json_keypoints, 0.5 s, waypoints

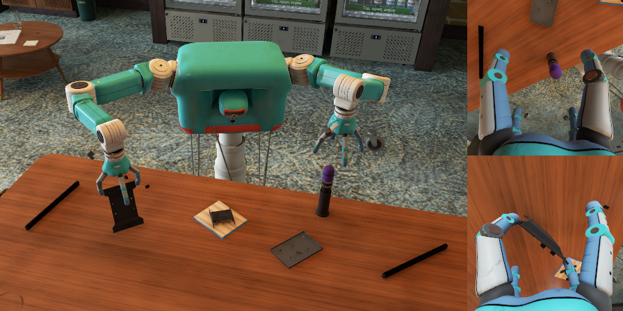R 492 -394 175, -4 -2 -100, -37 93 0, 100, tips 0 -58 123, 79 0 120, 0 56 123, -80 0 120. L 513 297 304, 0 0 -100, 0 -100 0, 126, tips 0 73 123, 73 0 123, 0 -73 123, -73 0 123. Base. Camera 1707 -136 1156, -81 7 -58, 8 100 1
{"right": {"points": [497.0, -392.6, 295.4, 513.9, -450.3, 175.5, 470.0, -338.7, 175.5], "thumb": [0.0, -57.6, 123.0], "index": [79.1, 0.0, 120.3], "middle": [0.0, 55.8, 123.0], "ring": [-79.7, 0.0, 119.9]}, "left": {"points": [513.2, 297.3, 424.2, 512.7, 223.9, 304.5, 512.8, 370.0, 304.0], "thumb": [0.0, 72.7, 123.1], "index": [72.8, 0.0, 123.1], "middle": [0.0, -72.8, 123.1], "ring": [-72.8, 0.0, 123.1]}, "base": [0.0, 0.0, 0.000]}

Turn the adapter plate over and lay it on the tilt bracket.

{"right": {"points": [425.3, -419.8, 292.1, 426.5, -476.2, 173.8, 387.8, -378.1, 173.6], "thumb": [0.0, -51.4, 123.4], "index": [78.9, 0.0, 120.4], "middle": [0.0, 47.6, 124.0], "ring": [-80.0, 0.0, 119.8]}, "left": {"points": [513.0, 297.1, 422.8, 512.5, 223.7, 303.0, 512.7, 369.8, 302.6]}, "base": [0.1, 0.0, 0.000]}
